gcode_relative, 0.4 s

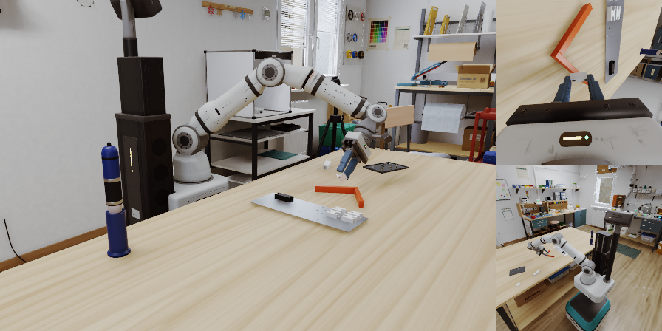R 172 -585 821, -69 9 -71, -71 10 70, 31. Base. Camera -913 -1100 1147, 74 62 -25, 64 -77 0

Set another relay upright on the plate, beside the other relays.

G91 G1 X-70.3 Y-16.5 Z3.5 A22.3 B-7.3 C24.6 S24.0
